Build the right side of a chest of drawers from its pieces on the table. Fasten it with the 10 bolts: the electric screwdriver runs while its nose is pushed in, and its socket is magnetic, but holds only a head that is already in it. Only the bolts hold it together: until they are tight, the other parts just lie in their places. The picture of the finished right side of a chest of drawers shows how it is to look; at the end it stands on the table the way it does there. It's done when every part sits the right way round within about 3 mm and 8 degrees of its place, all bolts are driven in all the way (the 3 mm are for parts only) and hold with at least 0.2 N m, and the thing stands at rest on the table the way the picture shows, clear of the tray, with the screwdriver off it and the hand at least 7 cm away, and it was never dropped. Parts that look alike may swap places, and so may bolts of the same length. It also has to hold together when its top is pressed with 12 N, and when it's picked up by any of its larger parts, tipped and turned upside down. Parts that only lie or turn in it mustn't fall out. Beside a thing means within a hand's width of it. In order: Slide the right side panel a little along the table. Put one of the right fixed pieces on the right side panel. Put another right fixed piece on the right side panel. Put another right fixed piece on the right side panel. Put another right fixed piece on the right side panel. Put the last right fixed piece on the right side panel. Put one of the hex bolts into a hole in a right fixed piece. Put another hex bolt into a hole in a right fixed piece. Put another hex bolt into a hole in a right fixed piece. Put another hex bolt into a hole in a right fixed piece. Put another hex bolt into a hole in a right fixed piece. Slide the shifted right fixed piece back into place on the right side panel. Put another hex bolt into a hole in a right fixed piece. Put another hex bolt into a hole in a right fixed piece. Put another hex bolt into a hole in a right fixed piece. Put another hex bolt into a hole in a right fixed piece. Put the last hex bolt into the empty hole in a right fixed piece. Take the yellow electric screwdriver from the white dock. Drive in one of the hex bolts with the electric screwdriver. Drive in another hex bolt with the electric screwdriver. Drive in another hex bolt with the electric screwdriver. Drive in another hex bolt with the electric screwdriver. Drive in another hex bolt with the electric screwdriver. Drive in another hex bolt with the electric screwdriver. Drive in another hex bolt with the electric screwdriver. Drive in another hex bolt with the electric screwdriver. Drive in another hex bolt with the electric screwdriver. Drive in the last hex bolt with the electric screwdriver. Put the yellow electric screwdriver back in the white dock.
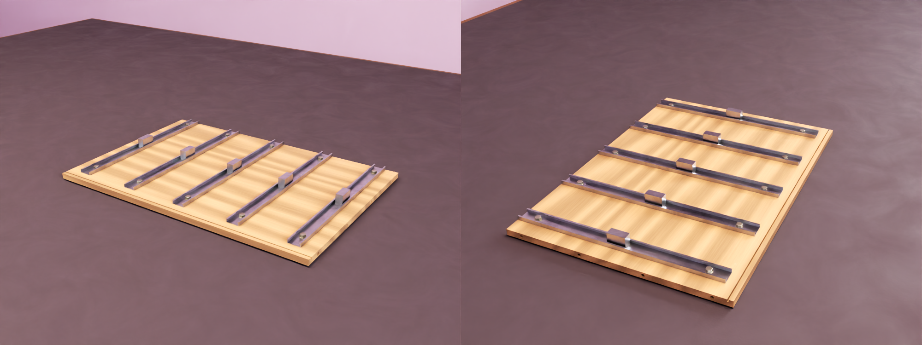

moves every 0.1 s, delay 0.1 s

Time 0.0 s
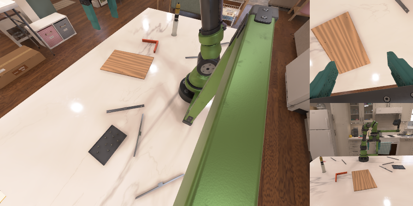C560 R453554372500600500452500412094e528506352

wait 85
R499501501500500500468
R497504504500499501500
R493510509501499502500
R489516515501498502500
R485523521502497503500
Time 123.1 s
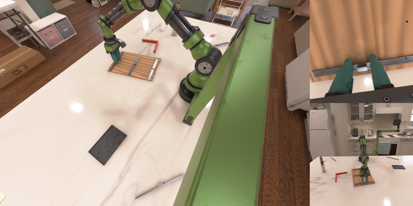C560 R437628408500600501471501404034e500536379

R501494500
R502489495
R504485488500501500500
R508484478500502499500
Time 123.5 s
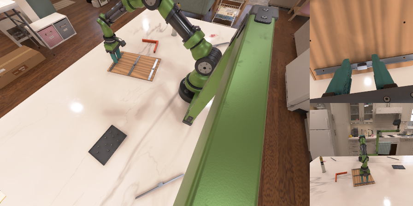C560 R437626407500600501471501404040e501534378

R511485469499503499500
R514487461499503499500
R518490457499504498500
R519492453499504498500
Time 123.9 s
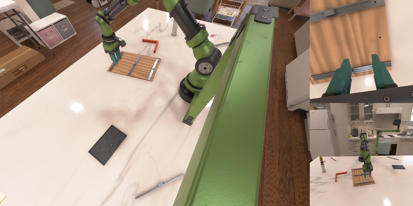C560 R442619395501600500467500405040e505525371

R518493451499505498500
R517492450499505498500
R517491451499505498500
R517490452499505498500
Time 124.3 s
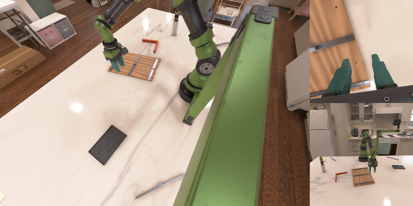C560 R450615372503600499460500408040e513515359

R517491453499505498500
R517492453499506498500
R517493452499506498500
R518495451499506498500
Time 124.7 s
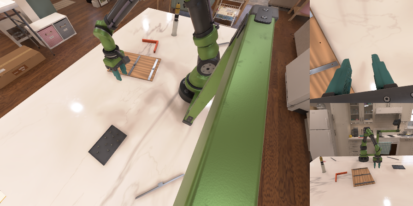C560 R458612351505600498453500412040e519510351

R518497451499507498500
R519498451499507498500
R521498452498507498500
R522498453498507499500
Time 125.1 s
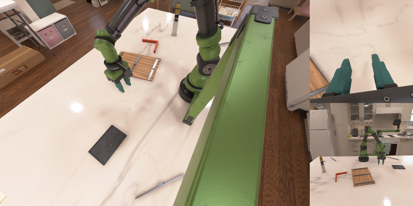C560 R465610333507600496445501416040e522508346

R522499454499507499500
R521500454499507498500
R520501455498508498500
R520501455498508499500
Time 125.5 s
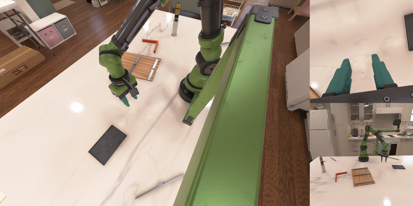C560 R474610313509599493437501423040e526506340

R520501454499508499500
R519500453499509499500
R518499452498509498500
R518500453498509498500
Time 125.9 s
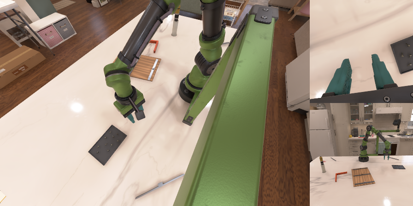C560 R482610294509599491427500431040e527506335

R519502454498509499500
R519503453498510499500e493506487
R519502451498510499500e489508487
R518504451498510499500e486510486
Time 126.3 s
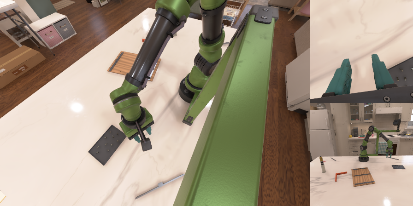C560 R491611271510599487418501443040e524509327

R519506451498510499500e484513484
R519507452498510499500e483515483
R518507454498510500500e484516482
R516508462498509500500e487515483
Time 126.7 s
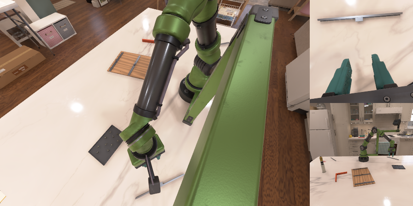C560 R498613253509598483411501454040e519514321

R512509471499507500500e490513485
R508507482499504500500
R505505490499502500500e495506495
R502503496
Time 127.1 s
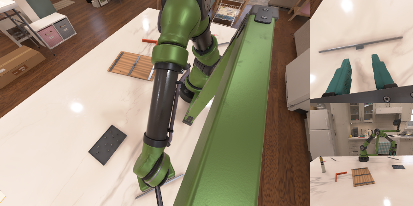C560 R504617239507598481407500463040e514520314

R500502499
hold
hold
hold
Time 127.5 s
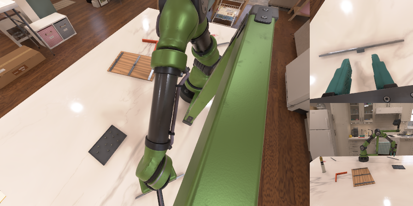C560 R504618238507598481407500464040e514520314

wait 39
R500502501
R499506502e495503502
R499512504
R499517506e487509503
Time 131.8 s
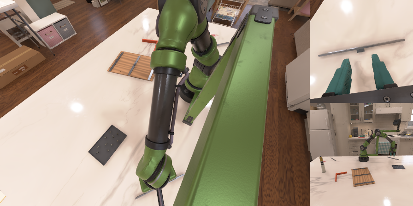C560 R504619239507598481407500464040e513521314

R499519505500499500500e484512502
R500519503
R501516500
R501513497e493509496
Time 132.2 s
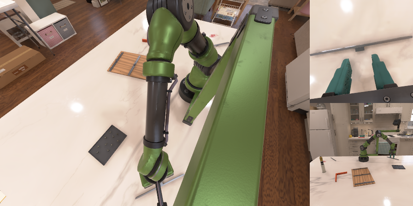C560 R504626241508598481407500463040e508525315

R501508493
R503503490e495508494
R505501488
R505501488e497508493
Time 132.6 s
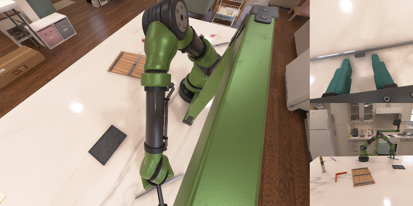C560 R505630238508598481407500463040e506528312

R505500488
R505497489e498506495
R505496490
R504497491e497506497
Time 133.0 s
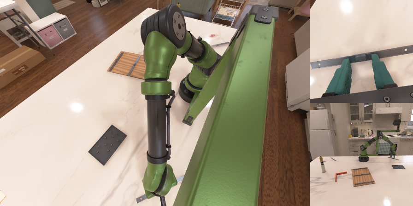C560 R507629233508598481407500463040e505532309

R503498492
R502499494
Re497504499
hold
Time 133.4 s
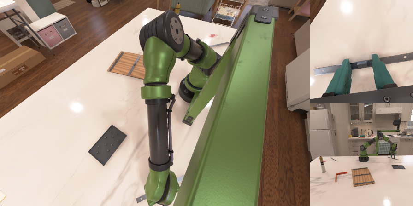C560 R508629230507598481407500463040e504533308

hold
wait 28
R500500499
Re496504501
R500501499
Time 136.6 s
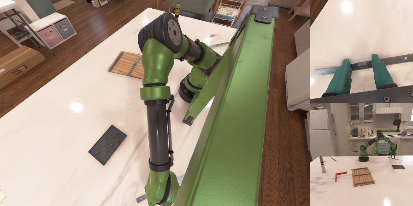C560 R508629230508598481407500463040e504534308

hold
hold
R500501500500500500460
hold
R500500500
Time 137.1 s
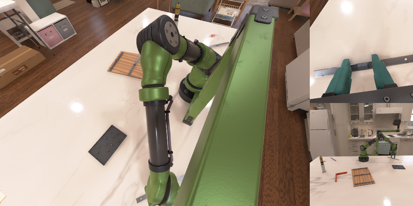C560 R508629229508598481407500463040e503535308

hold
hold
hold
hold
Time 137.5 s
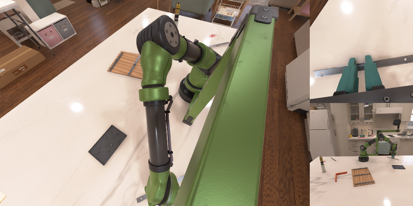C560 R508629229508598481407500463017e503535308

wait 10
R500498500e497502502
R500495500
R499491502
R498485506500499500500
R496482513500497500500
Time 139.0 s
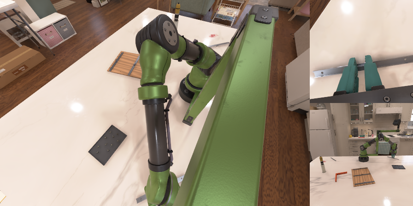C560 R508627230507598481407500463017e502535309

R492481523500495500500
R489483533500493500500
R487486543501491500500
R485490549501490500500
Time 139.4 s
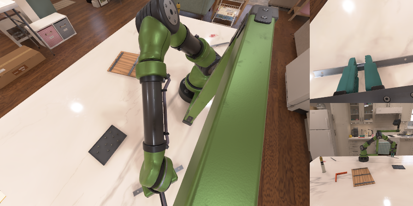C560 R505619239509598481410499457017e502528319

R485493551501490499500e497490545
R485494551500490499500
R485494549500489500500
R485493549501490500500
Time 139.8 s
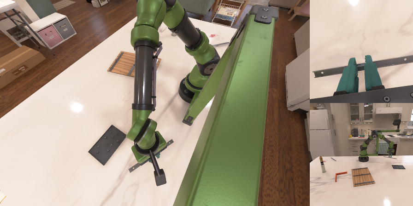C560 R499616260511598482417500444017e502523338

R485492551501490500500e508495542
R484492551501490499500
R484494550501491499500
R483495549500491500500
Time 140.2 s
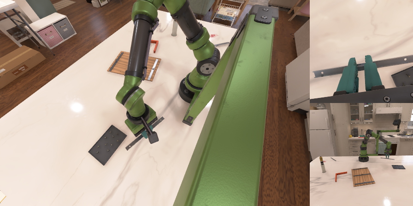C560 R492613281514598485426500433017e505520356

R482496549500491500500
R482497550501491500500e512503532
R483499553501492500500
R483499554500492500500
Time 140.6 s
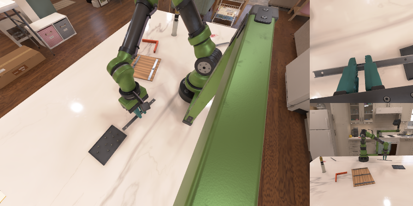C560 R485611302516598487436500424017e511520370

R482498552500492500500
R481498551501493500500
R481500551501493500500e509507520
R482501551501493500500
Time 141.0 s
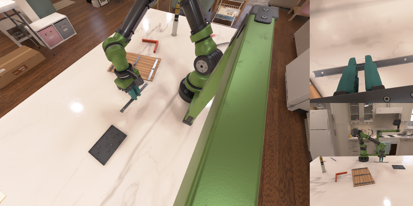C560 R478610325517598489445500417017e518521381

R483501551500493500500
R484501551501493500500
R484501550501494500500
R484502550501494500500e503509513
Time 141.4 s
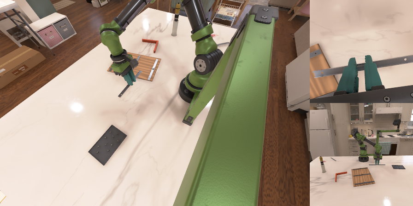C560 R470610349519598491454501411017e522524390

R483504551500494500500
R482506552500494500500
R482507552500495500500
R482508552501495500500
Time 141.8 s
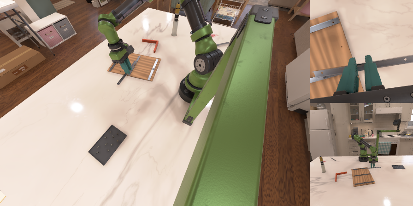C560 R462612371520598492462500407017e521530395

R482508552501495500500e492517510
R483507550501495501500
R485508546500496501500
R487509539500497500500
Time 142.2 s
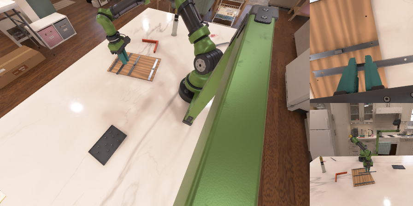C560 R456615390520598494468501405017e518535398

R491511529501498500500
R494511519501498500500
R497509509
R499506503
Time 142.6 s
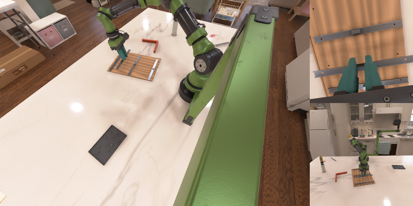C560 R452620404521598495472501404017e514542399

hold
hold
hold
hold
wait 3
